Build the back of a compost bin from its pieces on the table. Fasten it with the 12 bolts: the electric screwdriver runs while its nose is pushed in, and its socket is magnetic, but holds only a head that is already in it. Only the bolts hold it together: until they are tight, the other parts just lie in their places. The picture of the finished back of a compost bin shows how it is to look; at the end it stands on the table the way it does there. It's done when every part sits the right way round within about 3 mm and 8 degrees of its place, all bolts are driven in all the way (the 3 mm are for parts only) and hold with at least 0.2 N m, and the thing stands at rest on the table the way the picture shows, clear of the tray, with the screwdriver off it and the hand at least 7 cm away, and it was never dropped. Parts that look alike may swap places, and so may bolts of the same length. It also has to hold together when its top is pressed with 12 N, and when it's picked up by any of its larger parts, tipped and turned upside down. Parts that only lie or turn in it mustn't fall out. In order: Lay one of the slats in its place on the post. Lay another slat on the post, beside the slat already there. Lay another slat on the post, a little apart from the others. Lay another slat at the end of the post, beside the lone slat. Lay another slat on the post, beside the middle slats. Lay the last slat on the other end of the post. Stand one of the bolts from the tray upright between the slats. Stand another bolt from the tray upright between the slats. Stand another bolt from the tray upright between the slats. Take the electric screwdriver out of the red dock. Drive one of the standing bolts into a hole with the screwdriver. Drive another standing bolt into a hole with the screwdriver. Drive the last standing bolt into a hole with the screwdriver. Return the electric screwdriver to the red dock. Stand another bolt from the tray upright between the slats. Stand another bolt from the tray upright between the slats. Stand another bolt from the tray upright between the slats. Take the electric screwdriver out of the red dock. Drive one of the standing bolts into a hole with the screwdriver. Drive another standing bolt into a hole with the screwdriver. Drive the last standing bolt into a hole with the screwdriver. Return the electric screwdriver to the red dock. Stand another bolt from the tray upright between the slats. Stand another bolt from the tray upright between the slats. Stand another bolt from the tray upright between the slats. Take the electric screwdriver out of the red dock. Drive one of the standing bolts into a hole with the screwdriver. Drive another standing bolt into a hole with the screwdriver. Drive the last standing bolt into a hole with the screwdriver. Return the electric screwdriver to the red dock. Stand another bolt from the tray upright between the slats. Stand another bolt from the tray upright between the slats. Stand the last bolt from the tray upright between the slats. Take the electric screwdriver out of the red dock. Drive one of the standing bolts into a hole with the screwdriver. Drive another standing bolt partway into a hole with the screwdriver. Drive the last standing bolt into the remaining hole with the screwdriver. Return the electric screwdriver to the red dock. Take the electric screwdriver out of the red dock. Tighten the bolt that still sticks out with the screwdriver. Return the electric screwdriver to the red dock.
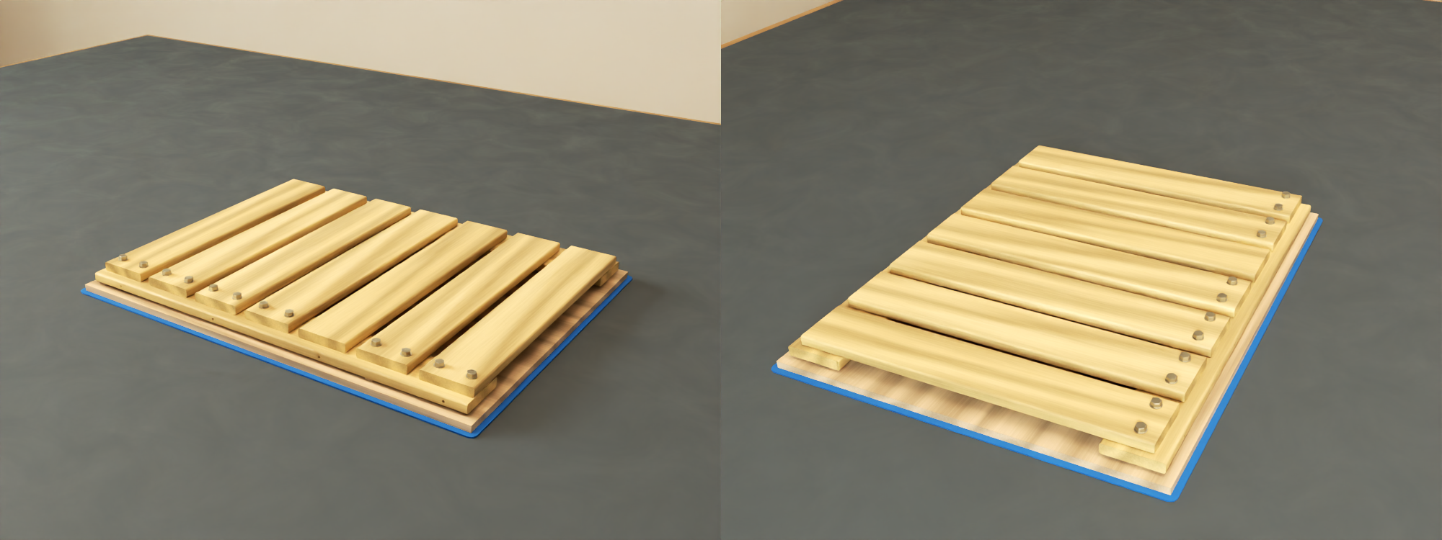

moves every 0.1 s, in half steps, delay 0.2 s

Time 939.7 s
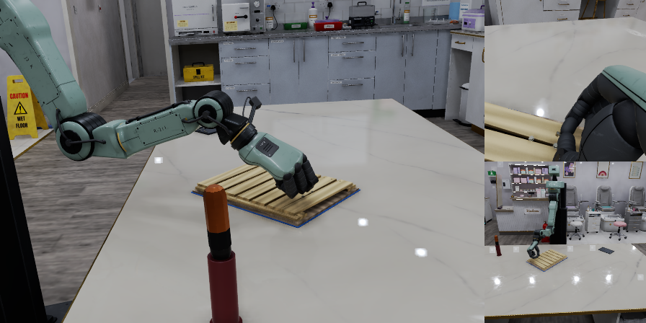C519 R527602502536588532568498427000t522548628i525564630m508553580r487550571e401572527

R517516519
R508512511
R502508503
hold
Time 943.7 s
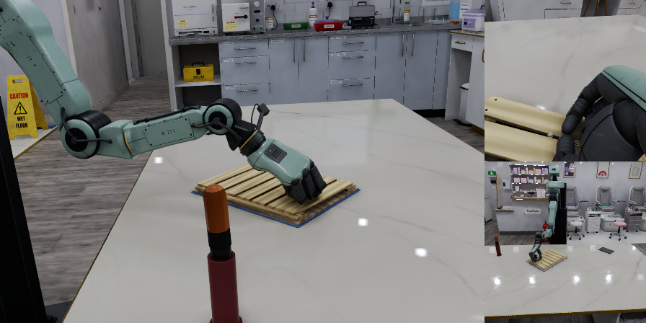C519 R530606506536588532568498427000t522545628i525568630m508551587r487549578e403571528

R490482490
R483482481
R480484477
R481488482
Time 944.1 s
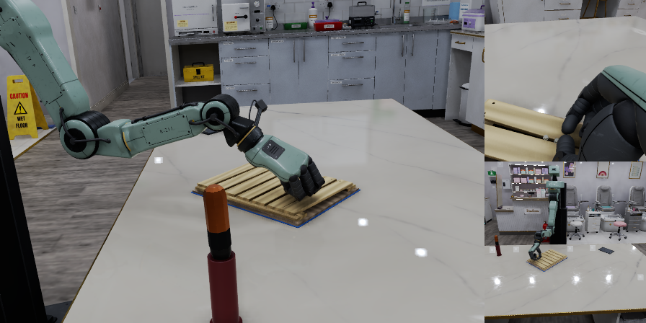C519 R528603503537588532568498427000t522545628i525568630m508552589r487549579e402572528

R489494488
hold
R500500500
hold
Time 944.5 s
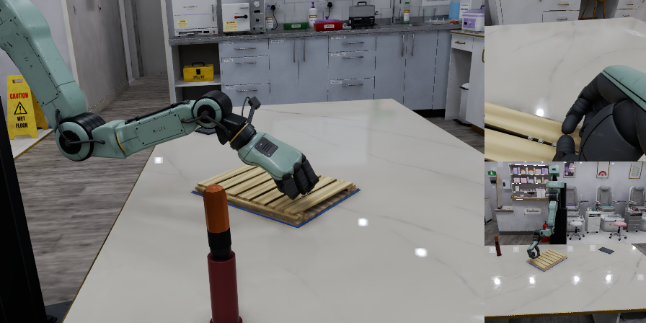C519 R525601501537587532568498427000t522545628i525568630m508552589r487549579e400572527

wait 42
R500496500
R500482500
R500468500
R500466500
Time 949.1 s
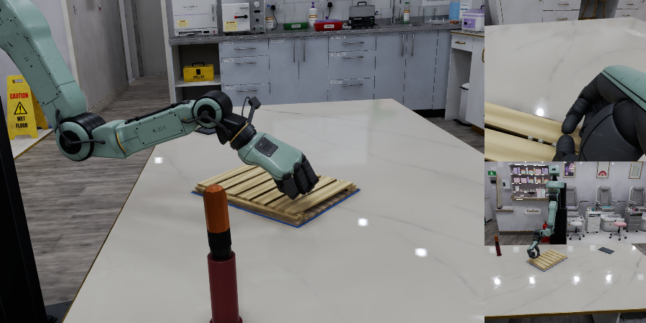C519 R525600501537588532568498427000t522545628i525568630m508552589r487549579e401572527

R500472500
R500484500
hold
hold
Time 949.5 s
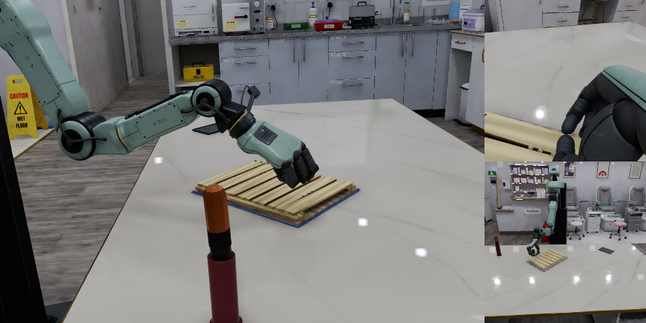C519 R525594501537587532568498427000t522545628i525568630m508552589r487549579e402572526

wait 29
Ri499501501
Rt500494506i499507508m500500506
Rt500478518i498525519m499504526
Rt499459521i501543519m498530551
Rt498453513i504545510m498560553
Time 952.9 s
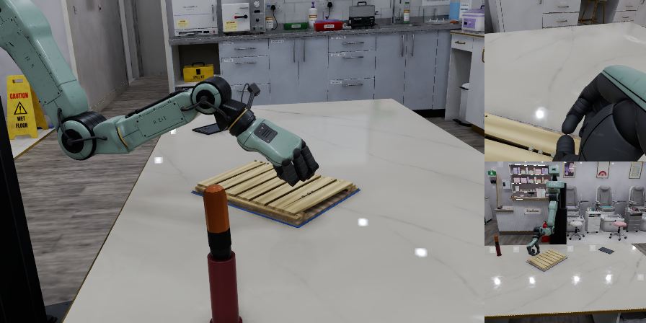C519 R525594501536588532568498427002t522542632i524573636m508552593r487549579e402572526

Rt500465502i507530500m501568532
Rt498481497i506515497m502539509
Rm502520499
hold
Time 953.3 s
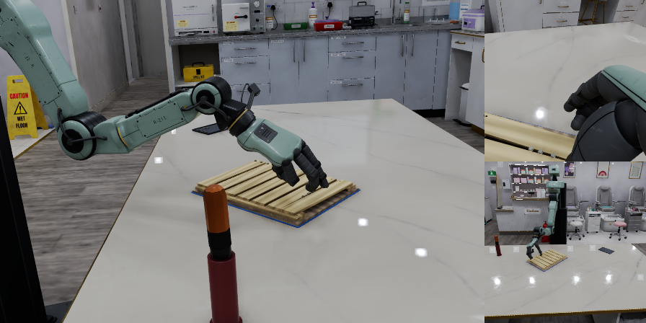C519 R525594501536588532568498427107t521492649i528622650m506614651r487549579e402572526

hold
Rt500499500
hold
R498496497498502501500t500507501i500494501m501497500
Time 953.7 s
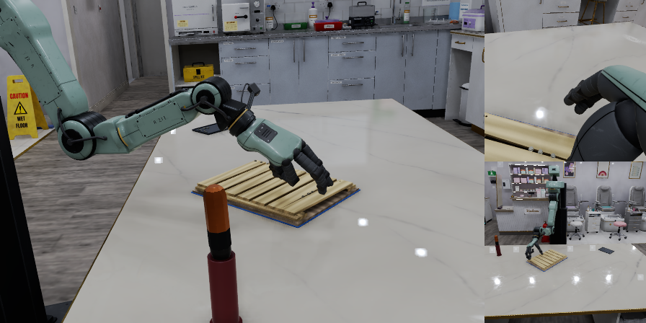C519 R525594501537588532568498427115t519487647i531626649m508625650r487549579e402572526

R492488483498504504500t500510501i500491501m501494500
R487476467496508505500t500511501i500491501m500493500
R482462446495514506500t500510500i500492500m500491500
R475452431494518509500t500510500i500491500m500490500
R470448425494518512500t500511500i500490500m500489500
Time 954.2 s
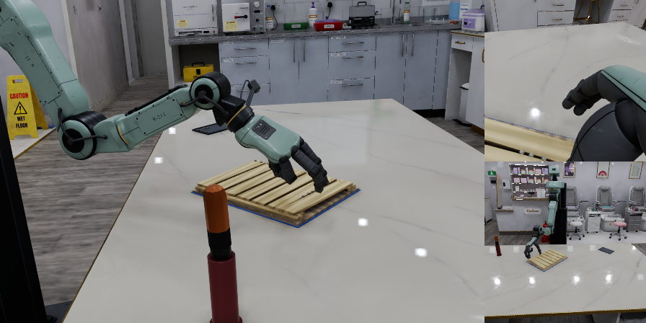C519 R523590495535589528565498424101t520498649i530616650m508619649r487549579e403571525

R469448423492520513500t500511500i500490500m500489500
R471452419492520513500t500511500i500489500m500489500
R474454417492520513500t500509500i500489500m500489500
R472454413492520513500t500503500i500495500m500495500
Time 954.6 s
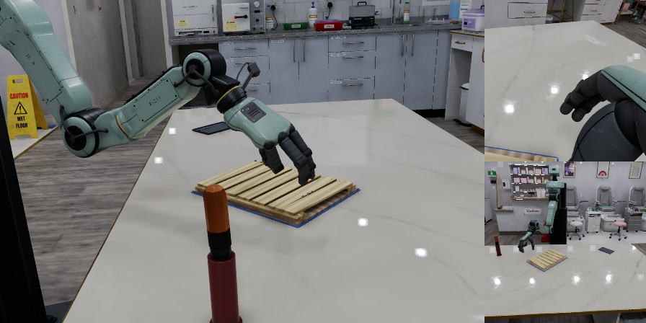C519 R516579478532593519553499415074t519511649i530604650m508605649r487549579e409567519

R472454413494520515500t500502500i500496500m500495500
R471454416494520515500t500499500i500499500m500499500
R471454419495520514500t501510499i500494499m500494499r500500499
R471454422495522514500t502524496i499487498m500488498r500500496
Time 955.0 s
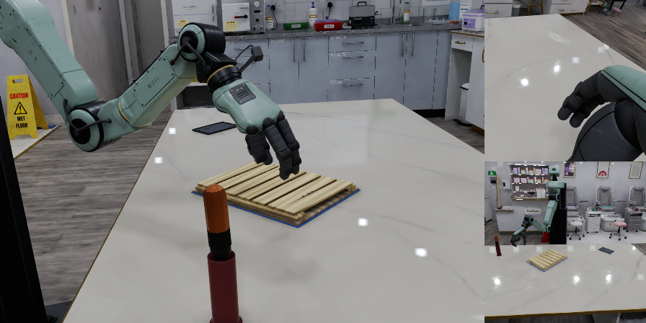C519 R510569458524596510539500408060t520517649i530595650m508597650r487549579e416560511

R469452420497522515500t502532493i499484497m499484496
R471452422497520515500t499492501i501504501m500503501r500500502
R471450419495520514500
R471450419498520514500i501511502
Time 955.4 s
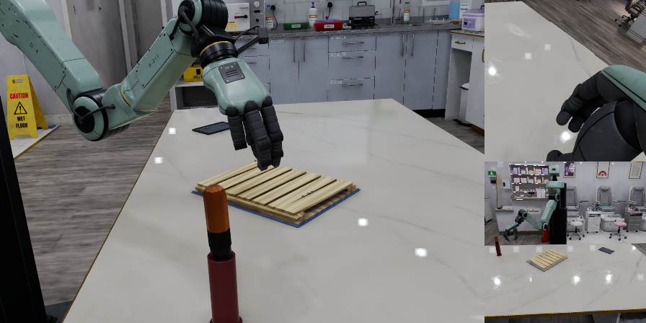C519 R503559440515599505523501403021t521542644i530581648m508583647r487549576e423551501

R473450418498520514500m500503501
R472456413497518512500t500498500
R470468415498514511500
R468482419498510507500
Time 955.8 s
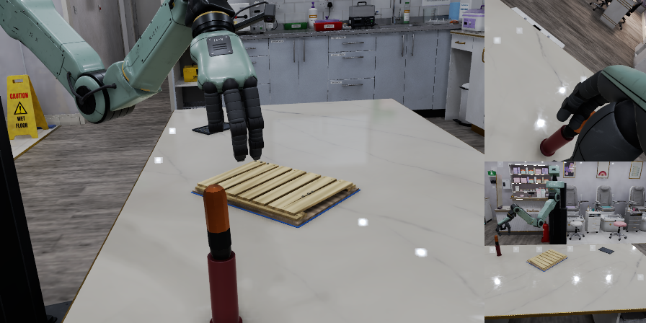C519 R496548421505600502508502400056t519519649i531593650m508594650r487549580e428538490

R471492426
R479500443
R487502462
R494502482
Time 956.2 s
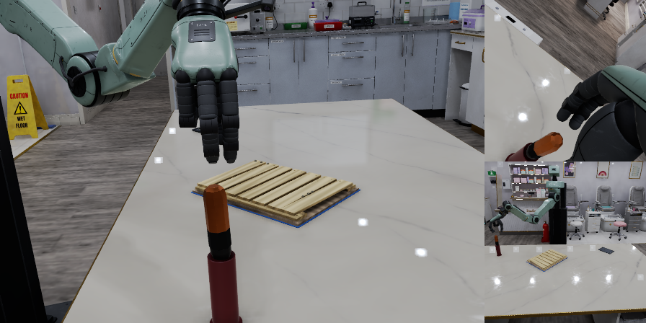C519 R489545404501600501502501400056t519519649i531593650m508594650r487549580e427531481

hold
R501500502500502500500
hold
hold
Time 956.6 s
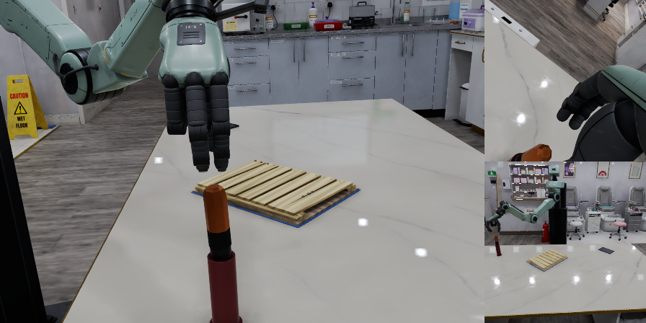C519 R488545400501600501502501400056t519519649i531593650m508594650r487549580e427530480

hold
hold
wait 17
R498508501499508498500
R497522502498518497500
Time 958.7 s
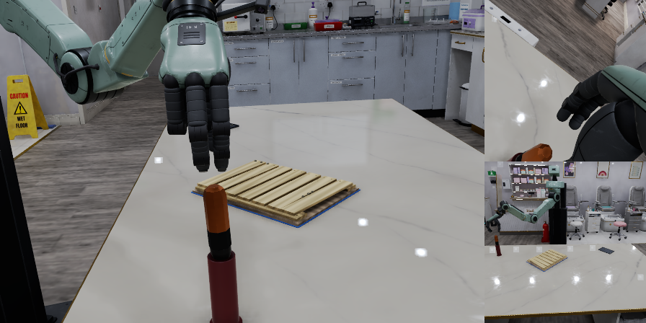C519 R488545400501600501501501400056t519519649i531593650m508594650r487549580e427530480

R497536502499524496500
R498542501499526496500
R498542501499520498500
R498540501499512498500
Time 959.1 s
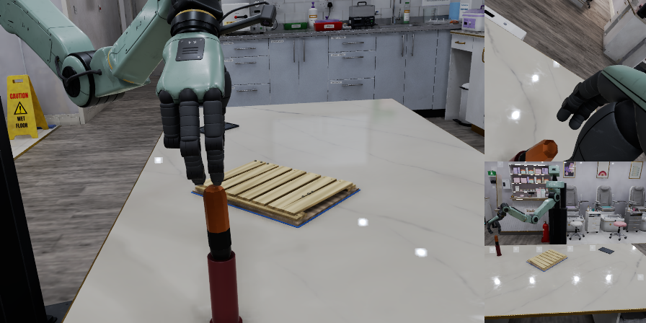C519 R488552400504600500484501401056t519519649i531593650m508594650r487549580e427533482

R498538501499506498500
R498536501500504500500
R501536502
R503536500
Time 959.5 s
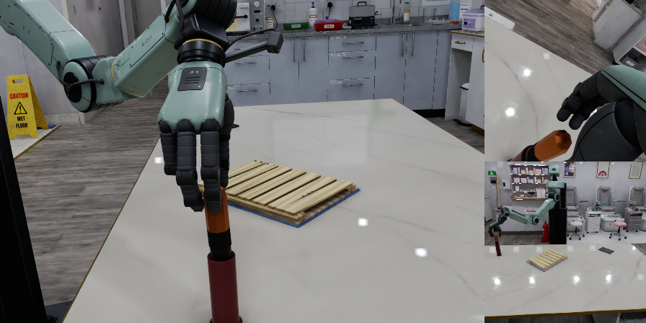C519 R487561401505600499478500402056t519519649i531593650m508594650r487549580e426535484

R503536500
R500538500
R500534500
R500528500
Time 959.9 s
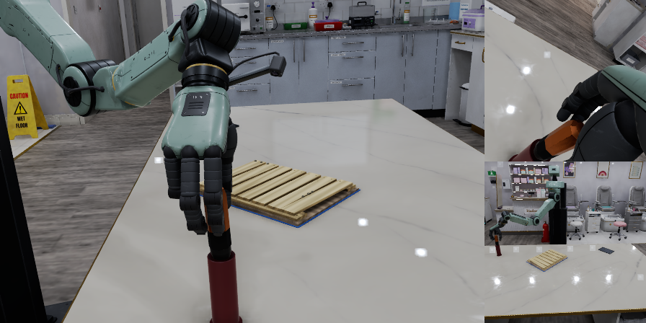C519 R488569401505600500478501402056t519519649i531593650m508594650r487549580e425538485

R500520500
hold
R499500498
hold
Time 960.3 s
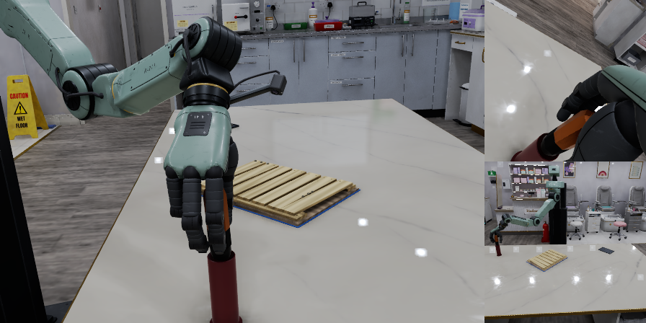C519 R488574400505600499478501403056t519519649i531593650m508594650r487549580e424539486

R500500497
hold
hold
hold
